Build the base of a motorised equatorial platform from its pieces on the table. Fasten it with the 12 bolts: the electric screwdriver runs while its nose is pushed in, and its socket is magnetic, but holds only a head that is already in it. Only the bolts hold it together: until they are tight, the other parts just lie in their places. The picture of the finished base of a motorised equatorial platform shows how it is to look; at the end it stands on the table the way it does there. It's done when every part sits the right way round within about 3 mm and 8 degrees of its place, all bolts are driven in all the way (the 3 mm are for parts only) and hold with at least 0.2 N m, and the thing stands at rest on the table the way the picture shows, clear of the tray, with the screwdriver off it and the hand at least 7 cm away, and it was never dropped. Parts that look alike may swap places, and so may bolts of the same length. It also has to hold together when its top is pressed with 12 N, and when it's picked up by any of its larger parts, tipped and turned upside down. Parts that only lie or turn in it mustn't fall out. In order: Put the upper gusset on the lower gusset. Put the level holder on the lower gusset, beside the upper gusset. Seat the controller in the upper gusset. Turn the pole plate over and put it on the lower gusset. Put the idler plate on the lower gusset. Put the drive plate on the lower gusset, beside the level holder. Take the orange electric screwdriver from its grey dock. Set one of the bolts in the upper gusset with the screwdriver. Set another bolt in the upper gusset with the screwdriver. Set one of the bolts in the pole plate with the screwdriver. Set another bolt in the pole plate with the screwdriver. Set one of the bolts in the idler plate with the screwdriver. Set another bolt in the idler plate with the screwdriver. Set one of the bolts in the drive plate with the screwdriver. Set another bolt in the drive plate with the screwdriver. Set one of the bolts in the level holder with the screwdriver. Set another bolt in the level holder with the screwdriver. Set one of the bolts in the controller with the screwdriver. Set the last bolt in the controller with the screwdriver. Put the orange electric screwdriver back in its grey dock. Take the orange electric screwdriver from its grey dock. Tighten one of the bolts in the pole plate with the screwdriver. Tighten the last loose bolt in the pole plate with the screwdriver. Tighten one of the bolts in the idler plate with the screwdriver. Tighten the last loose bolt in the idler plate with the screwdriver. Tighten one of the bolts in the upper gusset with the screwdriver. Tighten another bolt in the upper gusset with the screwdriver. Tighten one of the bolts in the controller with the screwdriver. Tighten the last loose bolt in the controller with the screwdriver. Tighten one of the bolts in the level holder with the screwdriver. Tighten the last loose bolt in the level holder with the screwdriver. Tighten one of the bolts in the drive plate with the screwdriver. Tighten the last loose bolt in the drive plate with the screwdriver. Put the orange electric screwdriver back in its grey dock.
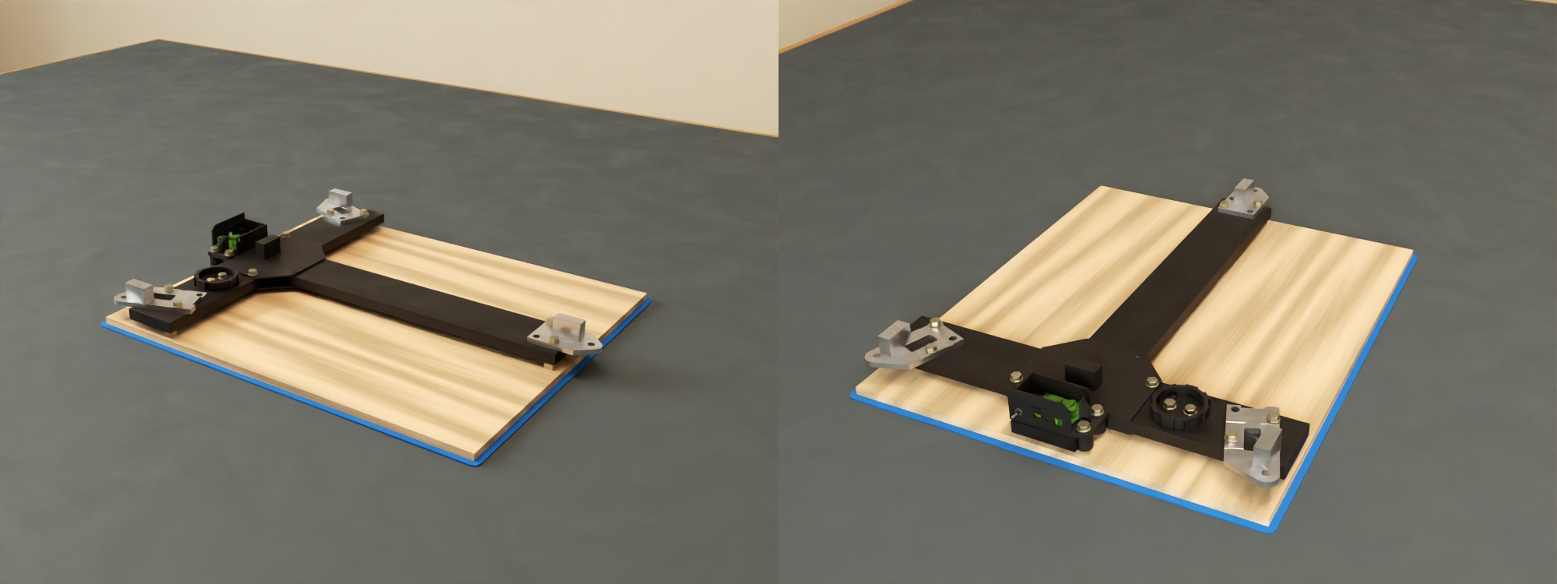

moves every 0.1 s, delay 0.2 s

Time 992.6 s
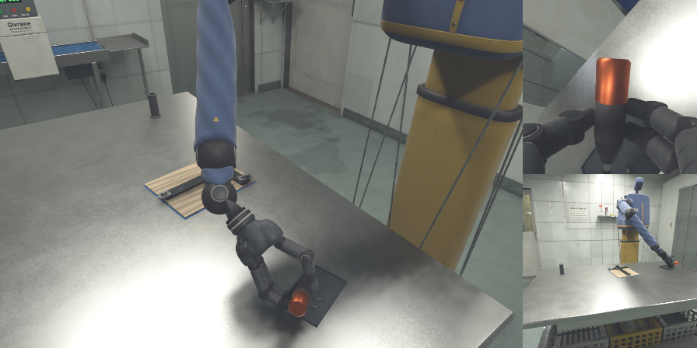C533 R521647367566556450431571489028t500474676i515525678m485525678e476511485

R501498500
R501499500
hold
hold
hold
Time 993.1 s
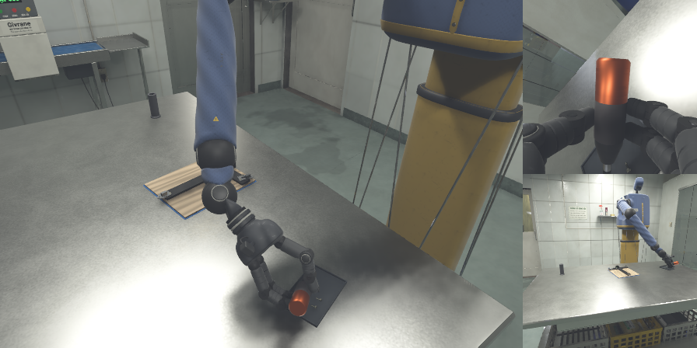C533 R521647367566556450431571489028t500474676i515525678m485525678e476510485

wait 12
R501497500
R501495499
R501491498
R501489497
R500490496
R501492497
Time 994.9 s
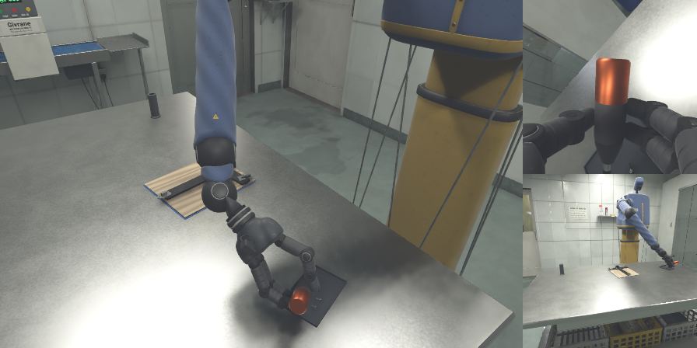C533 R521644366566556450431571489028t500474676i515525678m485525678e476509486

hold
hold
hold
hold
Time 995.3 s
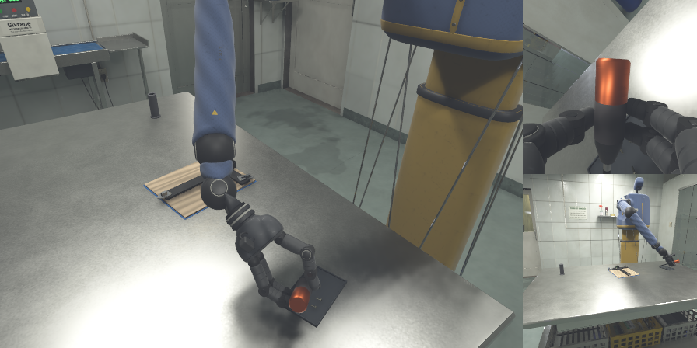C533 R521642365566556450431571489028t500474676i515525678m485525678e475507485

R501498500
hold
hold
hold
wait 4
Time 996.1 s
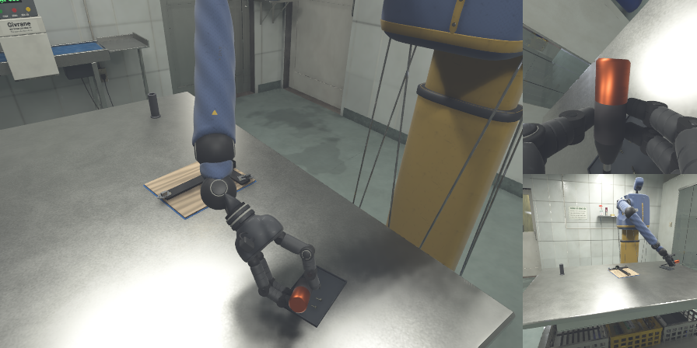C533 R520642365566556450431571489028t500474676i515525678m485525678e475507485

hold
hold
hold
hold
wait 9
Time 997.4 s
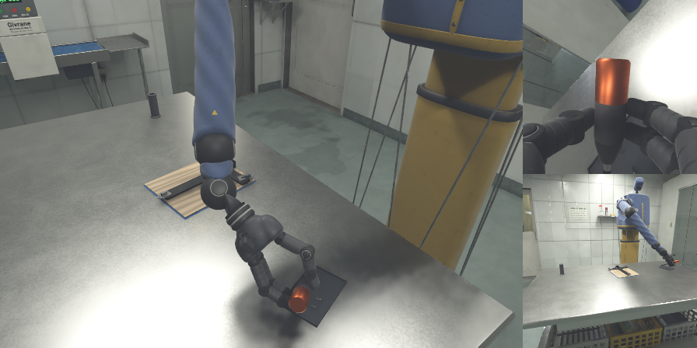C533 R520642365566556450431571489028t500474676i515525678m485525678e475507485

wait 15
Rm500484495
hold
hold
hold
hold
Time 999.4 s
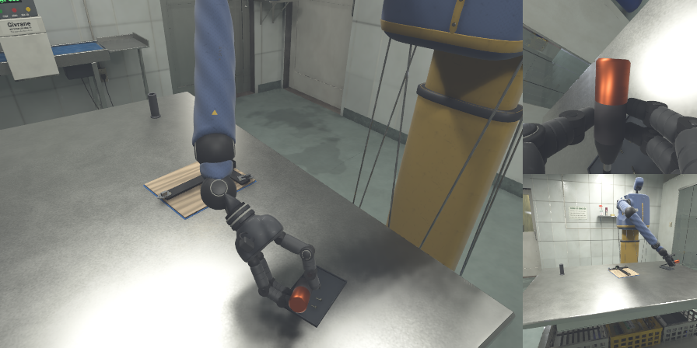C533 R520642365566556450431571489028t500474676i515525678m485525678e475507485

hold
hold
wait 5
R501496500
R501493500
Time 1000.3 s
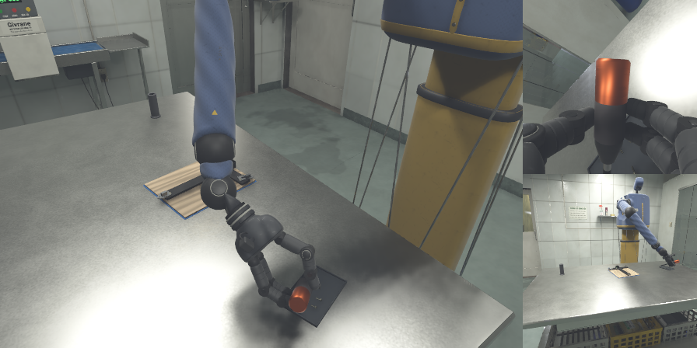C533 R520642365566556450431571489028t500474676i515525678m485525678e475507485

R501488500
R500483501501500500500
R498479504503503498500e492491511
R497477510506508495500e488496525
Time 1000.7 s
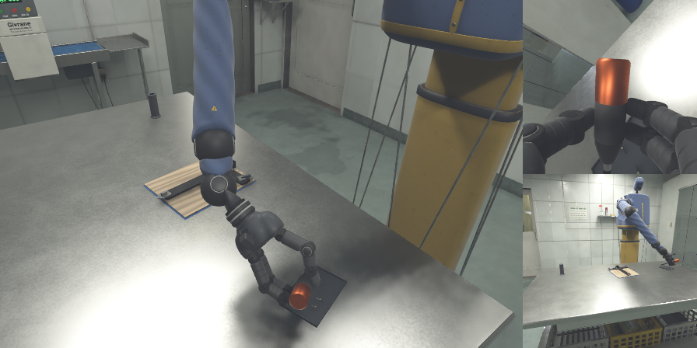C533 R521639365566556450431571489028t500474676i515525678m485525678e474506486

R492480518510513492500
R487483524514518488500
R485488531517522484500
R483491537519525481500
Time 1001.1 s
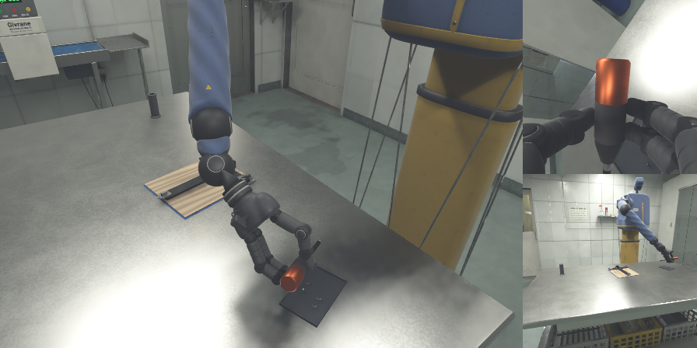C533 R517631371563556446438578508028t500474676i515525678m485525678e469501496

R483494541519527479500
R483494541518527478500
R484494540518527477500
R484495540518527476500
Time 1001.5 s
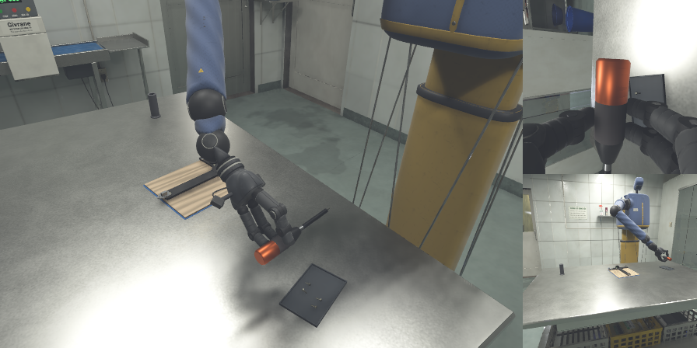C533 R509628387557555438474583549028t500474676i515525678m485525678e463503521

R484496541516526475500
R484495541515526474500
R484495542515526473500
R484494542513525473500
